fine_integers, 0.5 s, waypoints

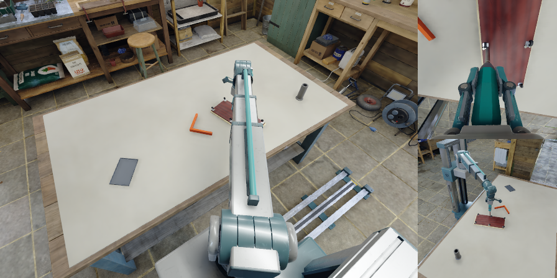R 618 -429 142, -1 2 -100, 25 -97 -2, 28. Base. Camera 18 130 902, 51 -33 -79, -54 -84 0
61797,-42908,14168,-30960,-4004,107,2777,0,0,0

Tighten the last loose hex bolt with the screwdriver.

61787,-42900,14107,-30948,-3996,118,6,0,-10,0
